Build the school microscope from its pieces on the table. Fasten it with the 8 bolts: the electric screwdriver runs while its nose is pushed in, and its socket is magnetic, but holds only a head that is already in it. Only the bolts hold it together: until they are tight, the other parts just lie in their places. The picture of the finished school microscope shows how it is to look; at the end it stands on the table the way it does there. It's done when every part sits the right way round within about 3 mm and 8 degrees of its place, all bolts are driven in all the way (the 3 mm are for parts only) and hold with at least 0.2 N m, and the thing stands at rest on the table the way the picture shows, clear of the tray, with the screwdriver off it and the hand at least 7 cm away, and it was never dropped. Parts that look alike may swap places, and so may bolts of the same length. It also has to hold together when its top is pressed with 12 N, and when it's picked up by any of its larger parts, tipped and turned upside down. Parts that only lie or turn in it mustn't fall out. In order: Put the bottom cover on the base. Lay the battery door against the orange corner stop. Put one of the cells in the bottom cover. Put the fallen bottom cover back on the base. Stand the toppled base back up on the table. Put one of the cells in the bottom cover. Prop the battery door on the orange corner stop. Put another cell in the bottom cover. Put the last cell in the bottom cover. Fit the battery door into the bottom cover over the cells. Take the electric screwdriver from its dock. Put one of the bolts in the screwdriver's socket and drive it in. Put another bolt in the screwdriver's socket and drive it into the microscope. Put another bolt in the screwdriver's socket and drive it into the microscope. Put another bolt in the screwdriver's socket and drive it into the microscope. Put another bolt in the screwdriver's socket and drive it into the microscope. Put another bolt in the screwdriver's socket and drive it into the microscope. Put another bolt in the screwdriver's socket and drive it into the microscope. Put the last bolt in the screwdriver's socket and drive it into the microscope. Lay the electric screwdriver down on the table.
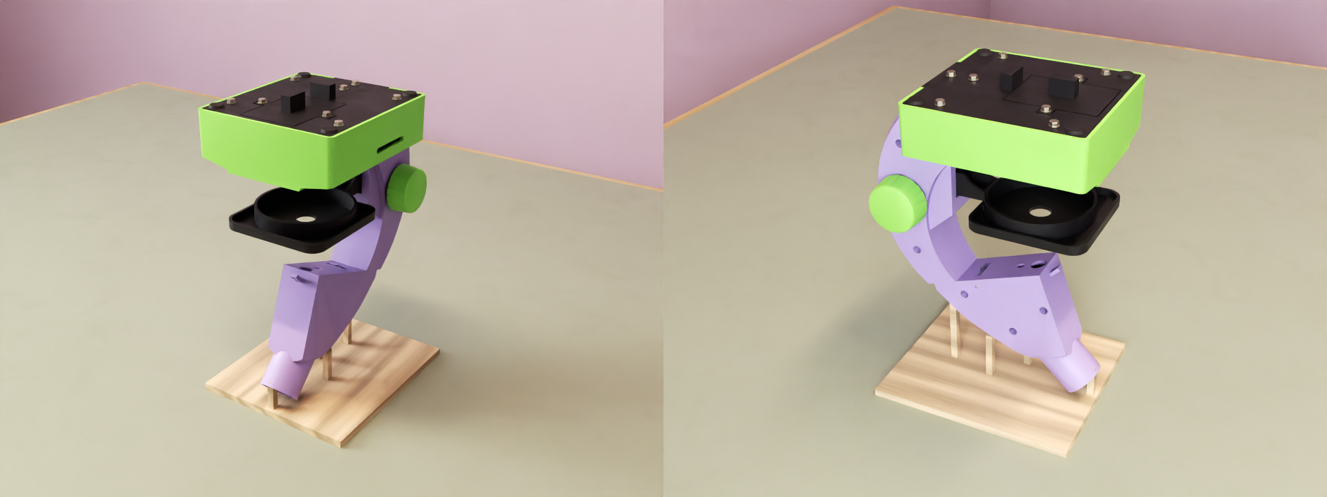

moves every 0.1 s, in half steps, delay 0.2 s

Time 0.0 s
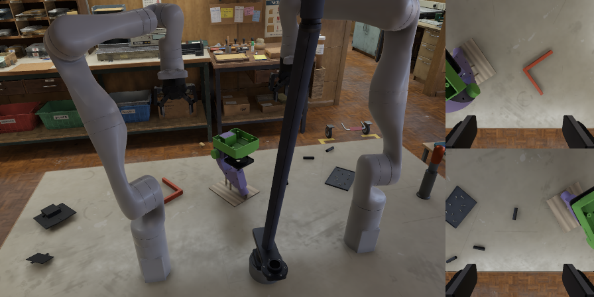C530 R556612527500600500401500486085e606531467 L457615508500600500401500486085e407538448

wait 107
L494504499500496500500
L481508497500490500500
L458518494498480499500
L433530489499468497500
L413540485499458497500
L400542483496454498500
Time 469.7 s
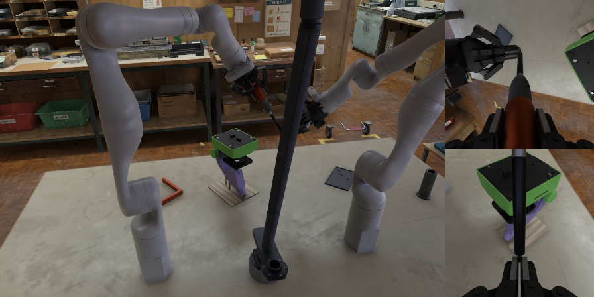C530 R554639513426567503504500600002e651540458 L528600513550581531414551504034e435529431

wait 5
L503504499
L504506500
L506510501
L507512499
hold
hold
L501500498
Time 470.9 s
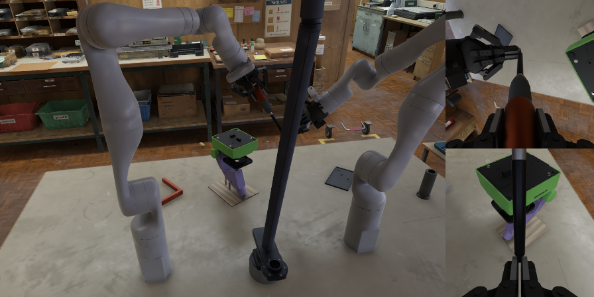C530 R554639513426567503504500600002e651540458 L529602513550581530414551504034e435529432

L498496499
L500494500499500497500
hold
hold
hold
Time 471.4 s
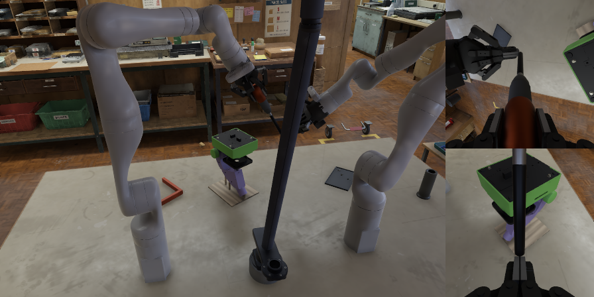C530 R554639513426567503504500600000e651540458 L528601513549582531414550503034e435529431

hold
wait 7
R498502499500500500514
R498502499500500500505
hold
hold
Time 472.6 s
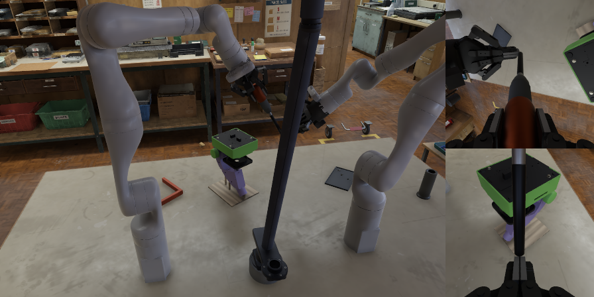C530 R554639513426567503504500600010e651540458 L528601513549582531414550504034e435529431

hold
hold
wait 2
R504498502 L497494501
R513494500 L493484501
R529494502501498498503 L481474501501500503500
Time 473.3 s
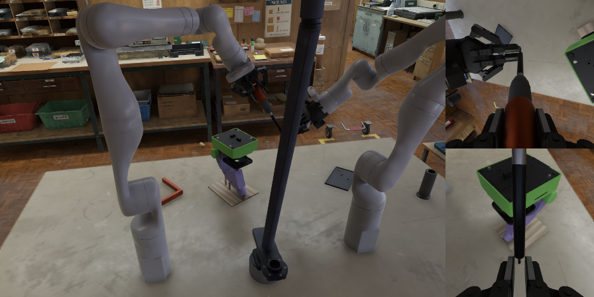C530 R554639513426567503504500600011e651540458 L528601513549581530414551504034e435529431

R554504506504496493503 L458464511502500513500
R573516516507492488503e497496485 L436458527503500524500
R577534525509488480495 L422460536501500532500
R574550528510486476500 L417468537502498539500
R575560529511484472500 L417478537502498544500e513508557
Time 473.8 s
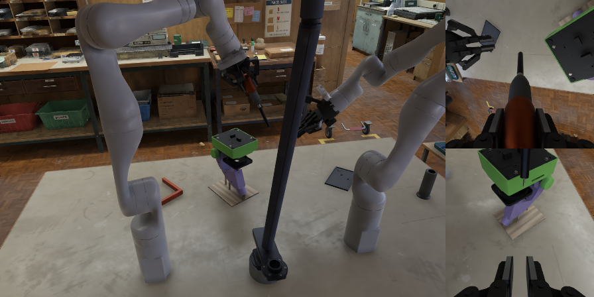C530 R569642516432573503499495600007e651540454 L515592518536588532407537505034e435529433

R584562533511484470500 L419488536501498546500
R589562538512482468500 L440506527500498538500
R589562541511480467500 L471520512499500527500
R587562537508480468500 L493520501501500514500
R587560537508480468500 L498510499502500505500
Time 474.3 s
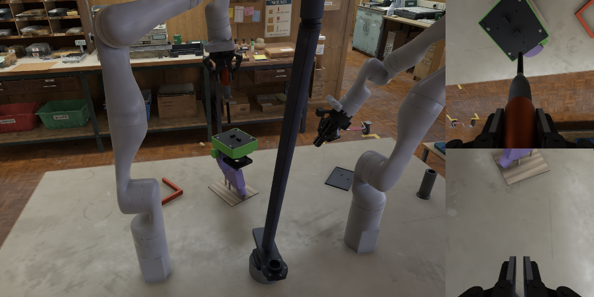C530 R591658525453588502480487597008e652542464 L499590525504595532400503504034e439532447

R587560537508478468500
R589562538506478467500
R585568536506478467500
R577570534505478469500
R558570526503480470500
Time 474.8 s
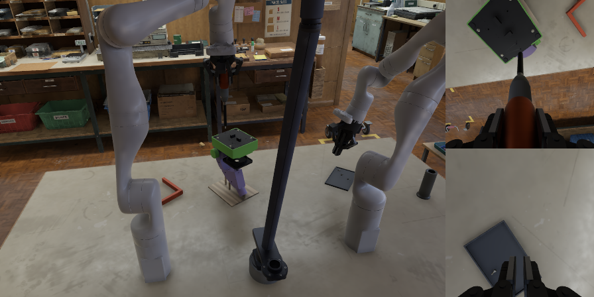C530 R615676535478598500458490590008e653547478 L498592525502594533400501504034e440532447

R536570517502482471500
R514560508502486479500
R505542503501490485500
R499522502
R498508499502498496500
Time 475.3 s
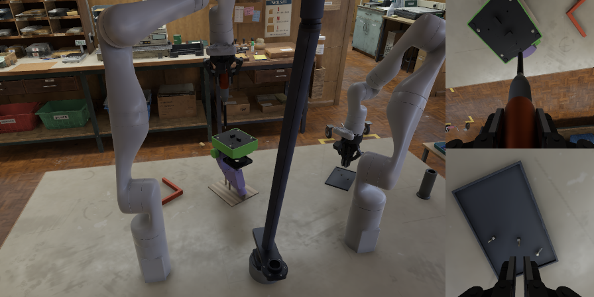C530 R624692539498600499444500583008e647552493 L498592525502595533400501504034e440532447

hold
hold
hold
hold
hold
hold
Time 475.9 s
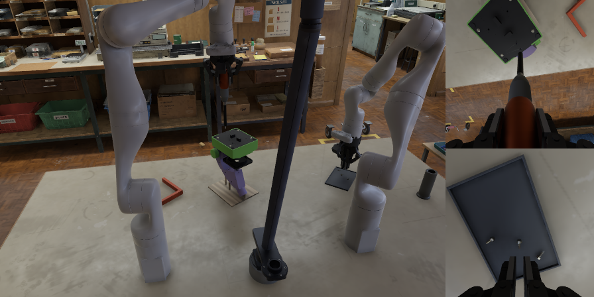C530 R624693539500600500444500583008e645551494 L498592525502595533400501504034e440532447

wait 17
R500506500500498500500 L500504500
R498516499500494500500 L499516497
R498528499498490499500 L497524496
R500532500500490500500 L499522497
R500530500500492500500 L498512499
R500522500 L499504502
R499512502 L497500501
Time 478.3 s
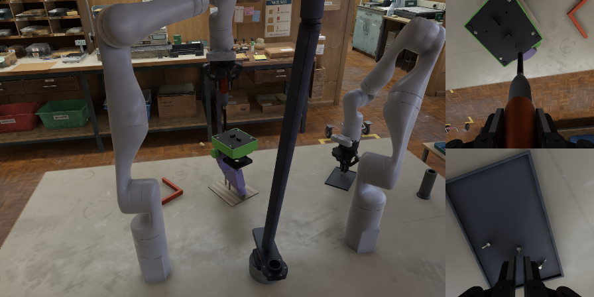C530 R624699538500600499438500579008e646555499 L498597524502595533400501504034e439532445

hold
R501504498500500500495
L499498497499500502500
L501500498
L503502499
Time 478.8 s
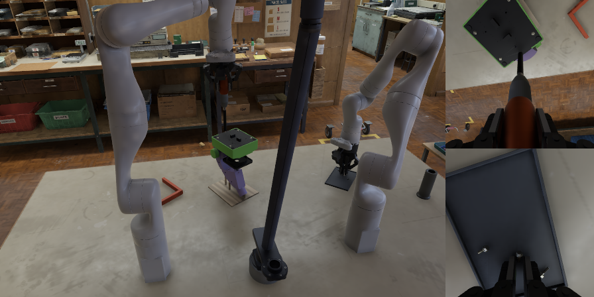C530 R624701539500600500437500578008e646556500 L498597525502595533400501504034e439532445

R500504500 L502502501
L500502504
L498502504
L496502500
hold
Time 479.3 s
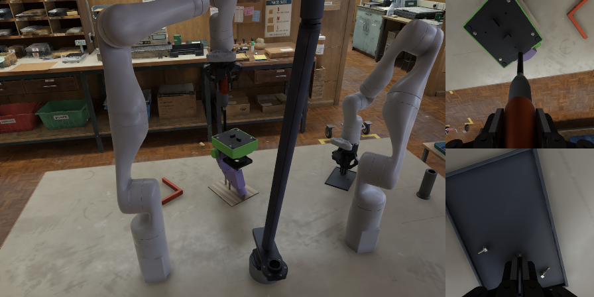C530 R624701539500600500437500578002e646556500 L498597525502595532400501504034e439532446

L501506498
hold
hold
L500506500
hold
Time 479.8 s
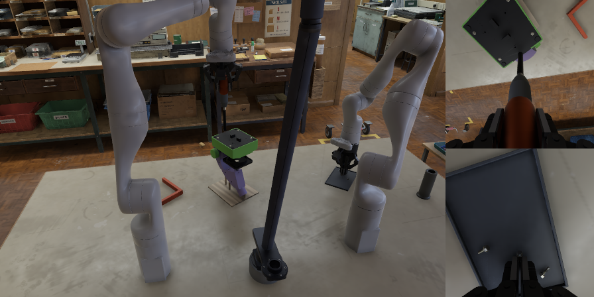C530 R624701539500600500437500578002e646556500 L498597525502595533400501504034e439532446

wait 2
R500502500
R500490500 L502502501
R498474499 L502500501
R488446496502502501500
R473424490500504504500 L501502503
R452416479499514515500
R431422468497524530500 L500504500
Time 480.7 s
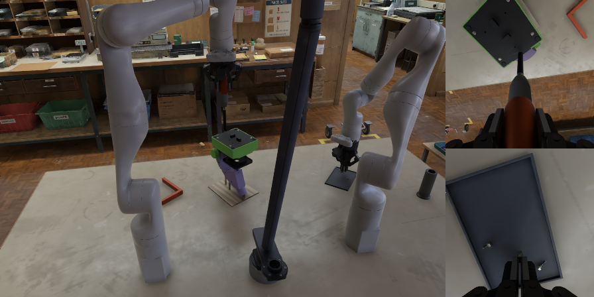C530 R622693538499600500438499578002e645550492 L498597525502595532400500504034e439532446

R418428463497528535500
R417428465496526534500 L502502496
R417430465493524535500 L503504499
R417430465493526535500 L504504500
R415428464491526534500 L503504504
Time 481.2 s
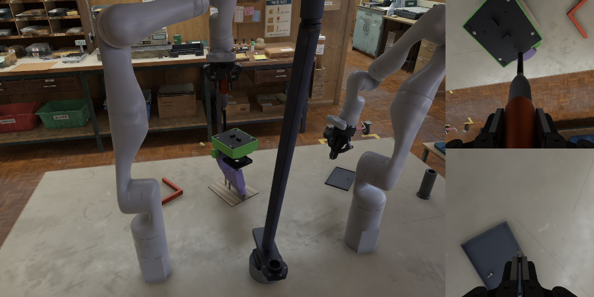C530 R603672529476597501458488590002e647542473 L498597525502595533400500504034e439532446

R415424464489524533500
R415424464488522535500 L497504501
R415424464488522535500 L496504498
R415426464486520535500 L499504497
R414430466484520534500 L503506499
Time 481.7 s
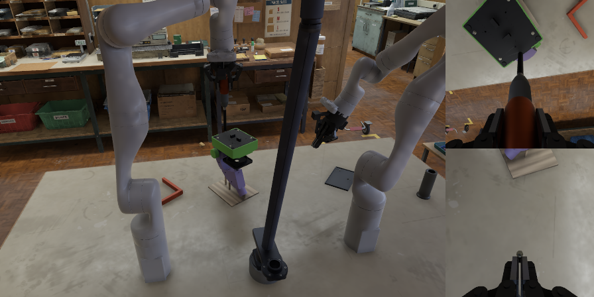C530 R580652520449586502483487598002e646538457 L498597525502595532400501504034e439532446

R414446475486518531500
R418466484488516527500
R437484491490512524500
R456496497493508517500
R478502499
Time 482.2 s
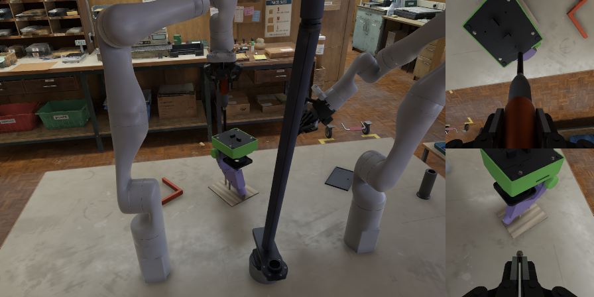C530 R558638513429571503501498600002e648538455 L498597525502595533400500504034e439532446

hold
hold
hold
hold
hold
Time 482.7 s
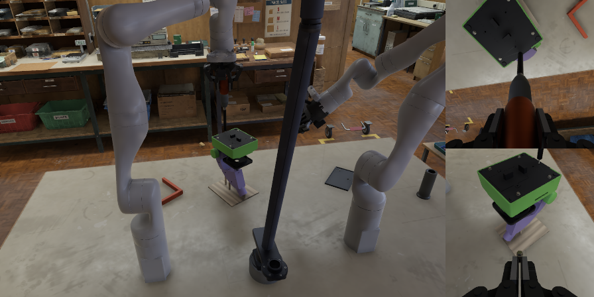C530 R554639512426567503504500600002e651540457 L498597525502595533400500504034e439532446

L500500500
L500488500
L500480500
L500470500
L500476500
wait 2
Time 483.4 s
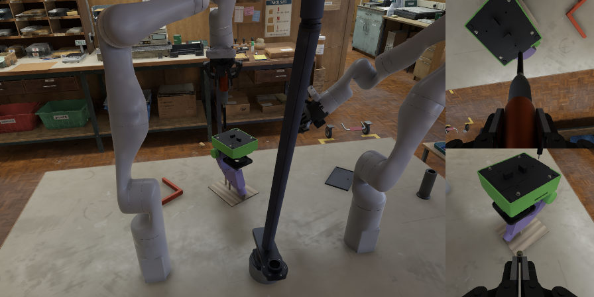C530 R554639513426567503504500600002e651540457 L498593525502595532400501504034e440532447

hold
hold
hold
hold
hold
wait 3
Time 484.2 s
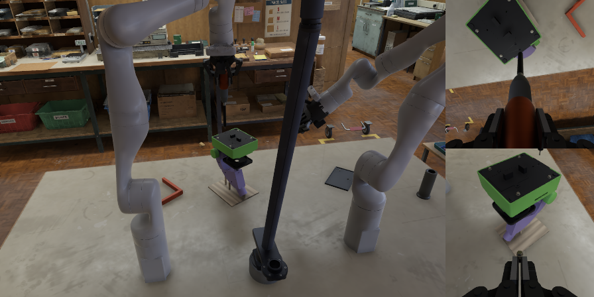C530 R554639513426567503504500600002e651540457 L498592525502595532400501504034e440532447

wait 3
L500500500
L500510500
L501520498
L500520500
L500514500
L500508500
L500502500
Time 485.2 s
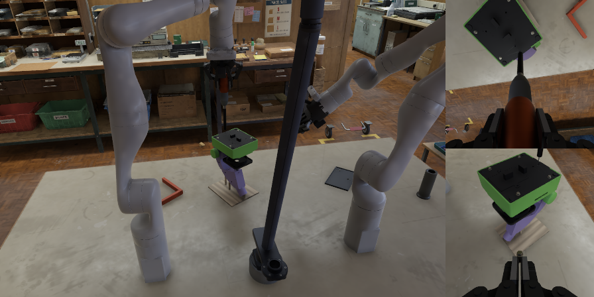C530 R554639513426567503504500600002e651540457 L498596525502595532400501504034e439532446

hold
L499500497
L500500496
L502500496
L503500499
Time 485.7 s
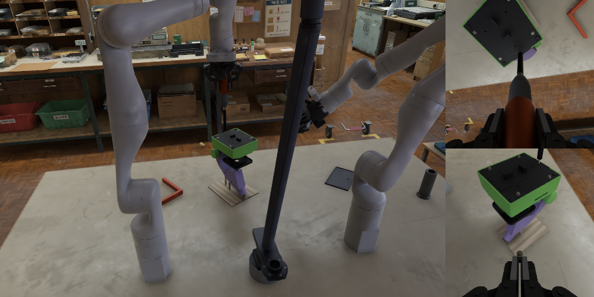C530 R554639513426567503504500600002e651540457 L498597525502595532400501504034e439532446

L504500502
L502500505
L498502504
hold
L496498498
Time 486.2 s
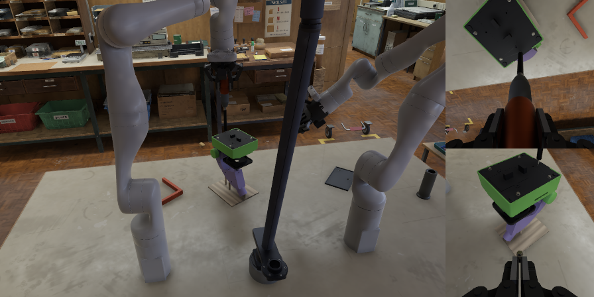C530 R554639513426567503504500600002e651540457 L498597525502595532400500504034e439532447

L499500497
L500502500
L502502501
hold
hold
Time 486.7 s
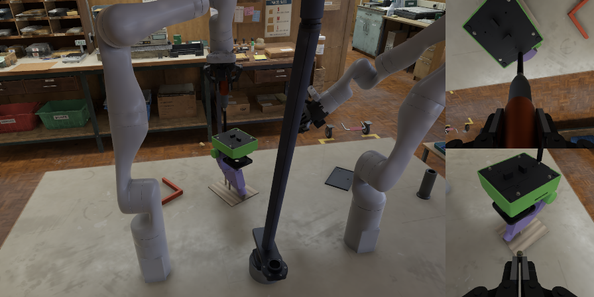C530 R554639513426567503504500600002e651540457 L498598525502595532400501504034e439532446

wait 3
L500500500
L500504500
L500506500
L499508502
L499512502
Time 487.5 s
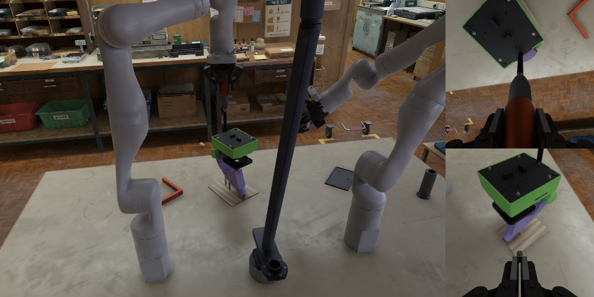C530 R554639513426567503504500600002e651540457 L498598525502595532400501504034e439532446

L499516502
L497516501
hold
hold
L500514500
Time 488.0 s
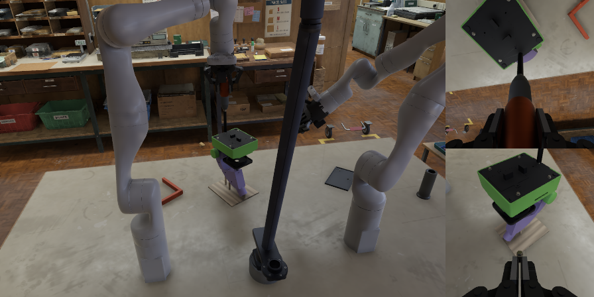C530 R554639513426567503504500600002e651540457 L498599525502595532400501504034e439532446

hold
hold
hold
L499516502
hold
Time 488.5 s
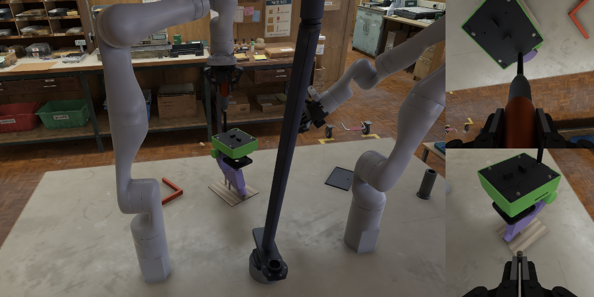C530 R554639513426567503504500600002e651540457 L498599525502595533400501504034e439532446

L499516502498500499500
hold
L499518502
hold
hold
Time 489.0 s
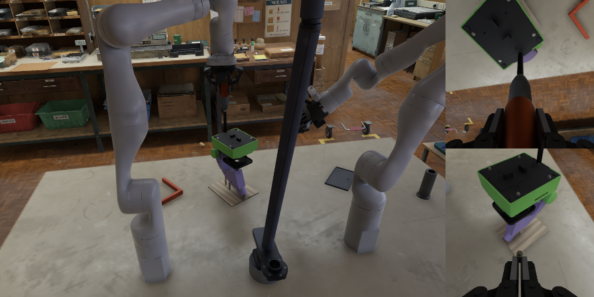C530 R554639513426567503504500600002e651540457 L498600525502595532400501504034e439532446

L499518502
hold
L500520500
hold
hold
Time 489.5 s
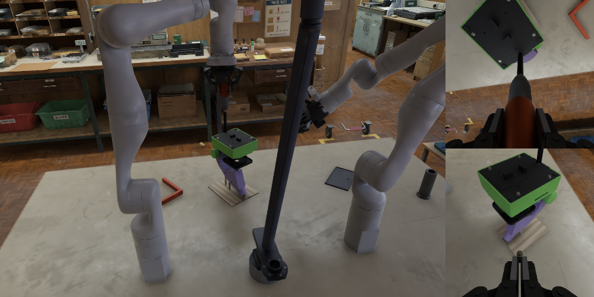C530 R554639513426567503504500600002e651540457 L498600525502595532400501504034e439532446

L499520502
hold
L499522502
hold
hold
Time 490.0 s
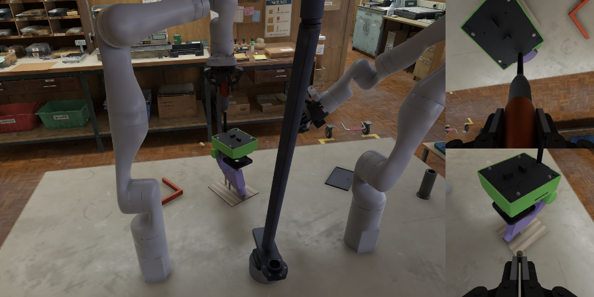C530 R554639513426567503504500600002e651540457 L498600525502595533400501504034e439532446

hold
hold
hold
hold
hold
